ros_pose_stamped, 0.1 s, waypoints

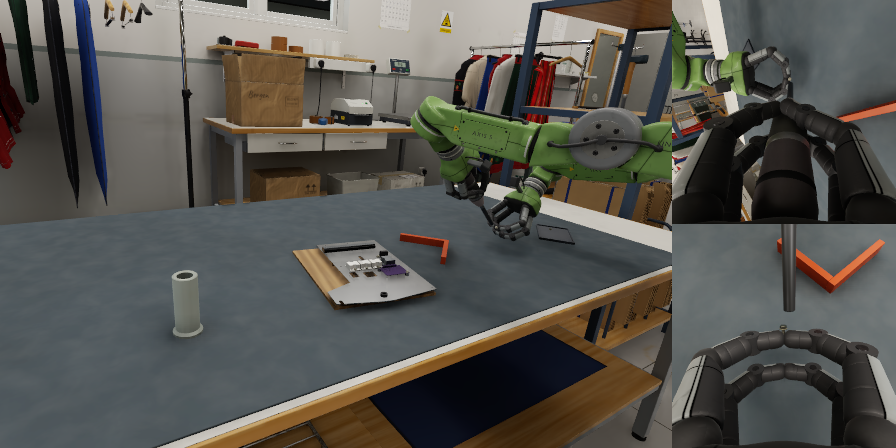R 551 52 48, -1 69 -72, 100 1 0, 0, tips 18 -6 130, 18 7 130, -18 6 130, -18 -6 130. L 554 175 181, 10 -74 -67, -1 67 -74, 0, tips 22 3 141, 18 -9 143, -18 -8 143, -18 18 146. Base. Camera -129 990 404, 81 -50 -31, -51 -86 6
right_pose: {position: {x: 0.5509, y: 0.0524, z: 0.0484}, orientation: {x: -0.651, y: -0.660, z: -0.263, w: 0.267}}
right_gripper: {position: 0.0000}
right_thumb: {thumb_x: 0.0183, thumb_y: -0.0061, thumb_z: 0.1303}
right_index: {index_x: 0.0184, index_y: 0.0070, index_z: 0.1297}
right_middle: {middle_x: -0.0184, middle_y: 0.0057, middle_z: 0.1302}
right_ring: {ring_x: -0.0184, ring_y: -0.0056, ring_z: 0.1302}
left_pose: {position: {x: 0.5540, y: 0.1747, z: 0.1806}, orientation: {x: -0.024, y: 0.912, z: -0.407, w: 0.045}}
left_gripper: {position: 0.0000}
left_thumb: {thumb_x: 0.0219, thumb_y: 0.0029, thumb_z: 0.1409}
left_index: {index_x: 0.0184, index_y: -0.0088, index_z: 0.1432}
left_middle: {middle_x: -0.0184, middle_y: -0.0080, middle_z: 0.1431}
left_ring: {ring_x: -0.0184, ring_y: 0.0180, ring_z: 0.1459}
base: {forward: 0.0000, left: 0.0000, turn_left: 0.000}

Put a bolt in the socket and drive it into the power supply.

right_pose: {position: {x: 0.5506, y: 0.0563, z: 0.0506}, orientation: {x: -0.651, y: -0.660, z: -0.264, w: 0.267}}
right_thumb: {thumb_x: 0.0183, thumb_y: 0.0044, thumb_z: 0.1228}
right_index: {index_x: 0.0184, index_y: -0.0095, index_z: 0.1172}
right_middle: {middle_x: -0.0184, middle_y: -0.0117, middle_z: 0.1177}
right_ring: {ring_x: -0.0184, ring_y: 0.0119, ring_z: 0.1177}
left_pose: {position: {x: 0.5537, y: 0.1745, z: 0.1817}, orientation: {x: -0.028, y: 0.913, z: -0.405, w: 0.048}}
left_thumb: {thumb_x: 0.0181, thumb_y: -0.0033, thumb_z: 0.1365}
left_index: {index_x: 0.0184, index_y: 0.0124, index_z: 0.1310}
left_middle: {middle_x: -0.0184, middle_y: 0.0119, middle_z: 0.1309}
left_ring: {ring_x: -0.0184, ring_y: -0.0111, ring_z: 0.1309}
base: {forward: 0.0000, left: 0.0004, turn_left: 0.000}
